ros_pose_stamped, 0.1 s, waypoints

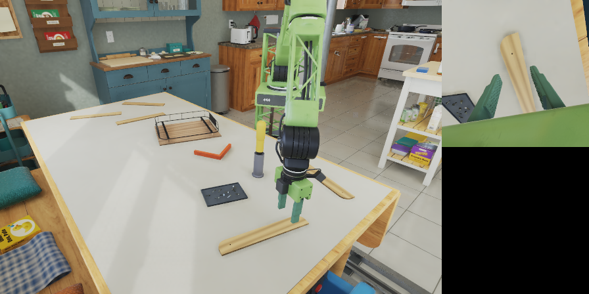R 915 106 48, 1 0 -100, 77 63 0, 56. Base. Camera 1564 91 600, -85 -25 -47, -28 96 -1
pose: {position: {x: 0.9154, y: 0.1064, z: 0.0483}, orientation: {x: 0.428, y: 0.904, z: -0.001, w: 0.004}}
gripper: {position: 0.0565}
base: {forward: 0.0000, left: 0.0000, turn_left: 0.000}

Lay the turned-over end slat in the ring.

pose: {position: {x: 0.9419, y: 0.0677, z: 0.0589}, orientation: {x: 0.430, y: 0.903, z: -0.002, w: 0.006}}
gripper: {position: 0.0563}
base: {forward: -0.0001, left: -0.0001, turn_left: 0.001}
